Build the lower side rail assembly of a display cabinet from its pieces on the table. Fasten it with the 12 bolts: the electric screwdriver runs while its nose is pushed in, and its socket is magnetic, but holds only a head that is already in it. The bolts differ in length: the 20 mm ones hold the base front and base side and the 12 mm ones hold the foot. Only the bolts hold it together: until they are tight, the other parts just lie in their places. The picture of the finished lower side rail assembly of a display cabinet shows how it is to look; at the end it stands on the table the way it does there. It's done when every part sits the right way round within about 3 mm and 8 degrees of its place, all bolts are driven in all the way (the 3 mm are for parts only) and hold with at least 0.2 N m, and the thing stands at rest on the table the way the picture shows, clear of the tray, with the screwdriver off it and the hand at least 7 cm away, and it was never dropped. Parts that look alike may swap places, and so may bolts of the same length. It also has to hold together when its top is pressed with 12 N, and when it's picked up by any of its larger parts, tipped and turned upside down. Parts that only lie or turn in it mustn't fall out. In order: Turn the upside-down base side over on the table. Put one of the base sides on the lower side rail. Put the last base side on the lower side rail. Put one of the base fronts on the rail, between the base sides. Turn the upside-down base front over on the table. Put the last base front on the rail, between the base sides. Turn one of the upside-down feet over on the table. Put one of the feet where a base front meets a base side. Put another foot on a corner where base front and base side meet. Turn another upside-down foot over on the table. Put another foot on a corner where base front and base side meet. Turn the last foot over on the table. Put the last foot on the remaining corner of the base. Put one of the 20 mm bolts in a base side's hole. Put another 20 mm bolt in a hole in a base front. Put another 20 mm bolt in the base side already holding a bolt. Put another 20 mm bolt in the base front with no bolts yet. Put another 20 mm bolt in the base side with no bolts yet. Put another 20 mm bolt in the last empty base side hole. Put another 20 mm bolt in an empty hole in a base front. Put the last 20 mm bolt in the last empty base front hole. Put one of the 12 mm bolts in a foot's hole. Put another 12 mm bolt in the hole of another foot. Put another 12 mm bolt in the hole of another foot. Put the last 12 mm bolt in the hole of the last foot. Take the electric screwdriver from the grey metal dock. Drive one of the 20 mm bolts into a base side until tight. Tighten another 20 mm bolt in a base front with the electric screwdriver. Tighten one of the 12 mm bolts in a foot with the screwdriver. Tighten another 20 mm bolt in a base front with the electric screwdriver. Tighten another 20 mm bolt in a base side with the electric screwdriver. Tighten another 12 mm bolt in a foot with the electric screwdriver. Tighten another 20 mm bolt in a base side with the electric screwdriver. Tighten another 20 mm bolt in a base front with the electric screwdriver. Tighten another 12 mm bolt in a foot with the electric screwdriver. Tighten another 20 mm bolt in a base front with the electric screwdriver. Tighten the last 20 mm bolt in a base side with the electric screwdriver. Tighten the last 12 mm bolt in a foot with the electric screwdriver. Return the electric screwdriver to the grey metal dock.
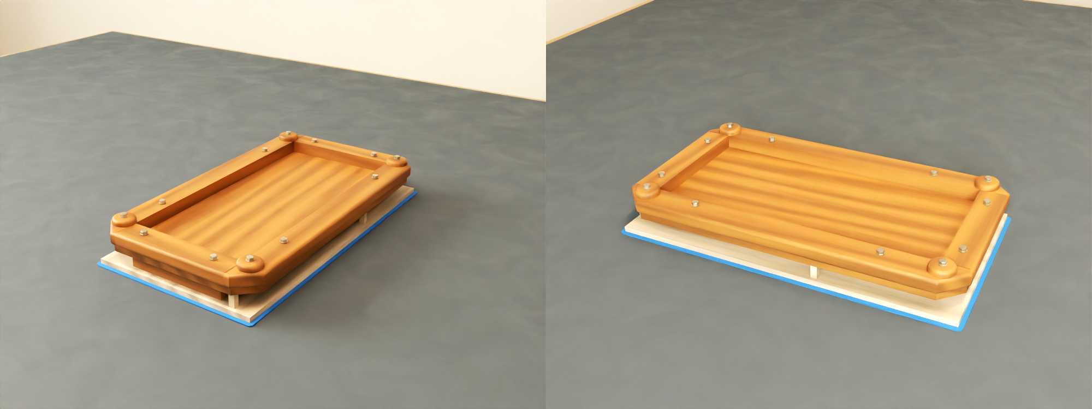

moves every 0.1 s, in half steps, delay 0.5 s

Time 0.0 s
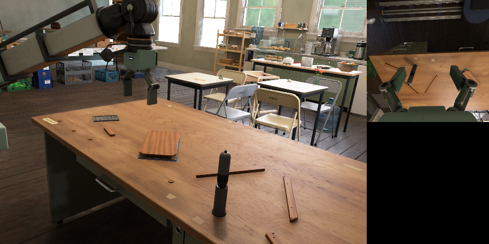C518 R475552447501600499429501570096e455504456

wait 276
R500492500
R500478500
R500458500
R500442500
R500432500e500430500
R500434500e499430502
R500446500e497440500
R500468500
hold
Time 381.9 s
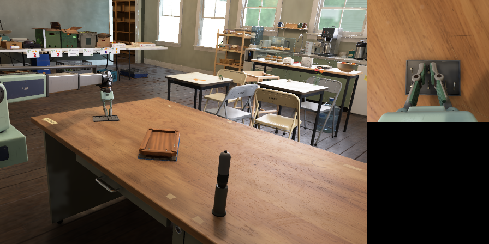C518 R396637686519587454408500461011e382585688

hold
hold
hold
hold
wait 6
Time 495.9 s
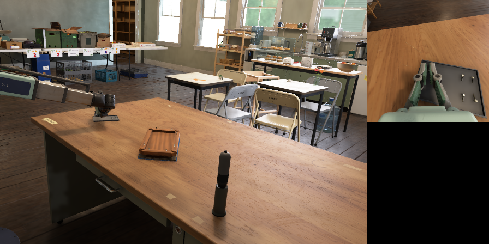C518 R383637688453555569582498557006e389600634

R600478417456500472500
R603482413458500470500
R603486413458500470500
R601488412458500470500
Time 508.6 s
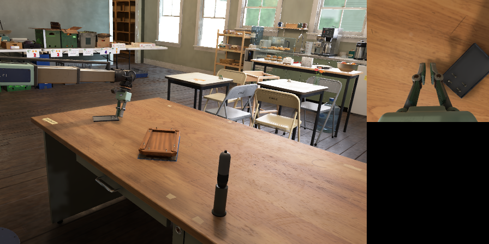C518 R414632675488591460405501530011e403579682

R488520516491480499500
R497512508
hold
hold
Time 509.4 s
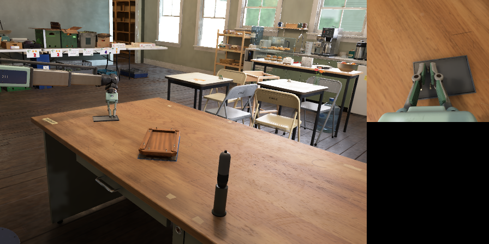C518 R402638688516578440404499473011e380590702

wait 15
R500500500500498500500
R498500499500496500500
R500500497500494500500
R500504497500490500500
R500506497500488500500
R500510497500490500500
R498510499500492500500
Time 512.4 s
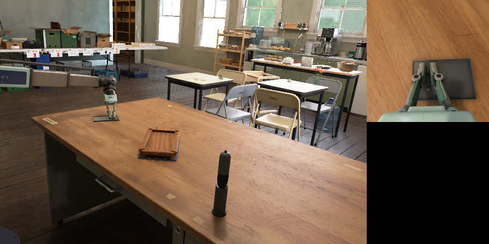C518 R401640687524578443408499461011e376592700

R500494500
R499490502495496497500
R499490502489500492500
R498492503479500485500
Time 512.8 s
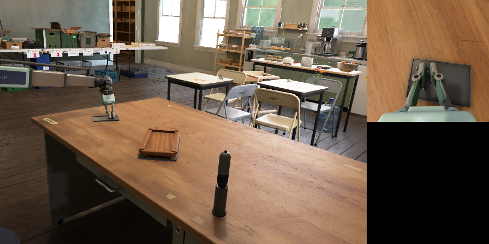C518 R401640687532578447415499447011e370592697

R499496504471500479500
R498498506463500476500
R498498506461500475500
R497500508463500476500
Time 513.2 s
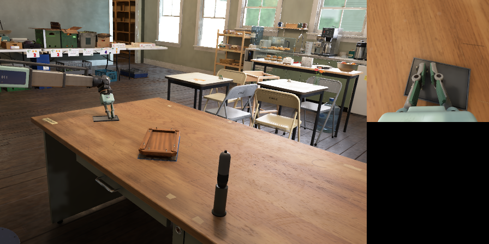C518 R401639687536577447418499443011e369591697

R498498506471500479500
R498500503479500485500
hold
hold
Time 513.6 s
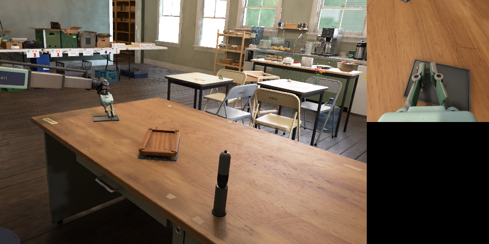C518 R401639687544562434417499444011e365599704

hold
hold
hold
hold
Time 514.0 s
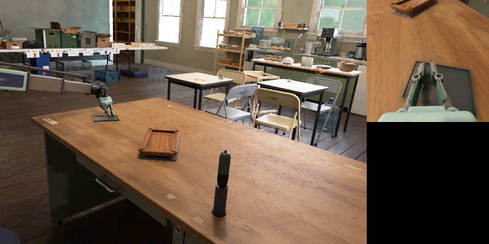C518 R400638688549547427417499444011e362606709

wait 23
R502502501500502500500
R502506501500504500500
R502512501
R500514500500504500500
R500512500
R500510500
R500506500500502500489
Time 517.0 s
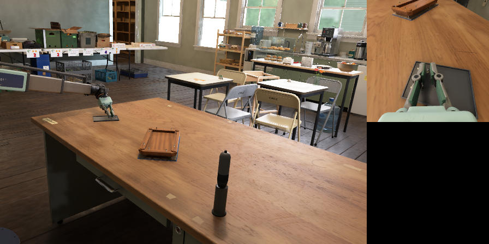C518 R400639688549547426417499444011e362606710

hold
hold
hold
hold
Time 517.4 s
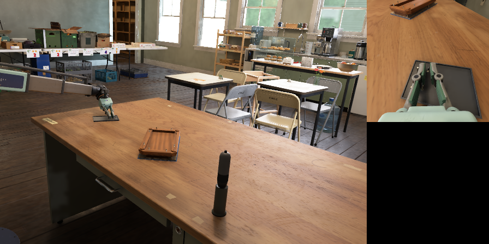C518 R400641688547547426416499446011e363608710

hold
hold
hold
hold
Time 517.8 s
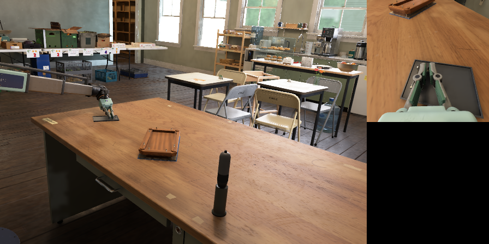C518 R400641688547547425416499446006e363608710

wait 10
R500500500
R500496500
R500490500
R501480498
R508476489502500501500
R521478471507500505500
R538478446511500508500
R555476422517500510500
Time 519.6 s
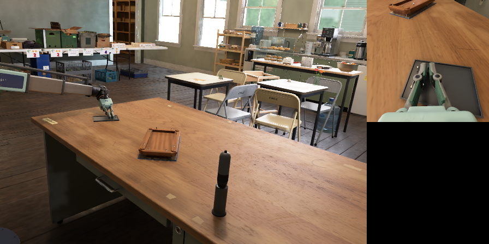C518 R400640688547547425416499446006e363608710

R570474405521500512500
R576474397524500515500
R579472395524500515500
R581474393524498515500
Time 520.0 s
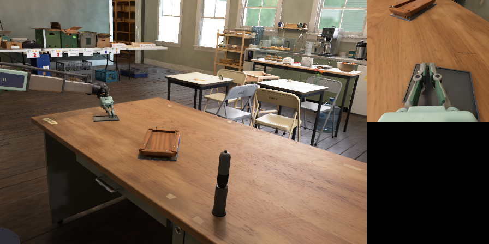C518 R403637685546550426416499446006e366603706

R582476391524498515500
R581478388524500515500
R580478387524500515500
R578478389524500515500
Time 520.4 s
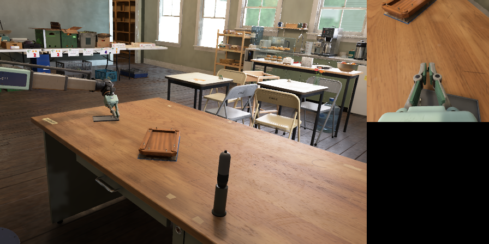C518 R415633669542562433416499446006e378593688

R580474390524500515500
R582472391524500515500
R585470394524500515500
R585470394524500515500
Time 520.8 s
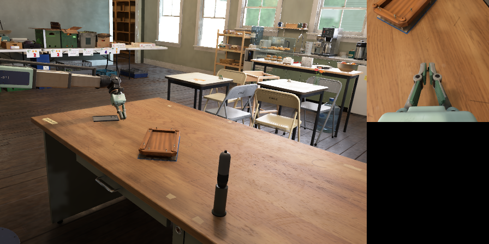C518 R428629652536573442416499446006e391584668

R585472394522500513500
R582474394522500513500
R582478394522500513500
R582480394525500513500
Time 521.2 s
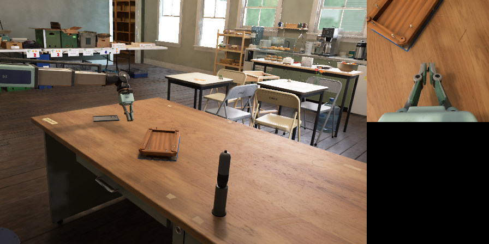C518 R443624632528584454416499446006e405575647

R582484391525500513500
R580488390524500515500
R580496390524500515500
R579502392524500515500
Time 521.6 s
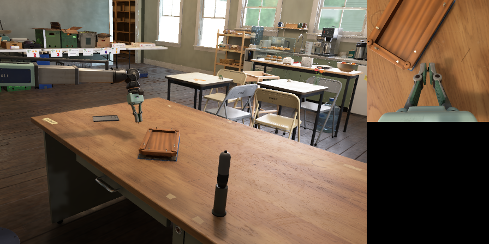C518 R454621617522591464416499446006e421568627

R579508395524500515500
R579514395524500515500
R581516396524500515500
R582516394524500515500
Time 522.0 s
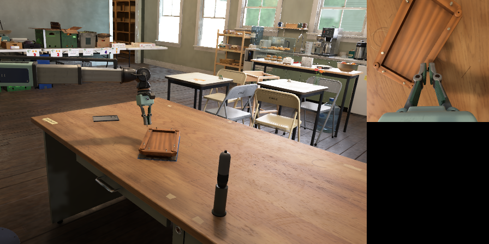C518 R468619600515596477416500446006e437564606

R582514391524500515500
R580514390524500515500
R573516400522500513500
R560522418519500511500
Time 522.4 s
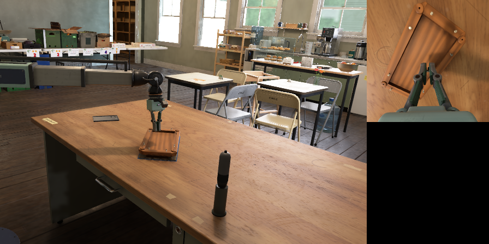C518 R480620583506599490416500446006e453564585

R543526442514500508500
R527528465
R514522483
R506514495
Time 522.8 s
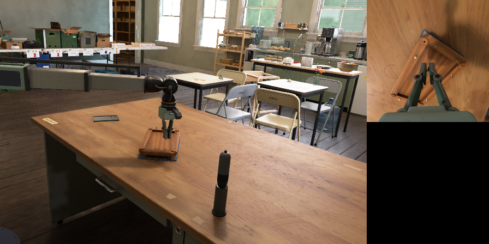C518 R493623566498600503416500446006e471566563

hold
hold
hold
hold
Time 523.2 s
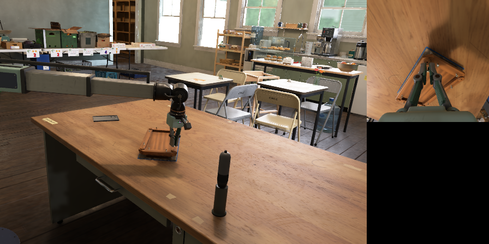C518 R499627558495599510416501445006e478569554

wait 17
R500502500
R500504500502500497500
R500506500503500495500
R501506498503500495500
R501506498503500495500
R501508498
R500508500
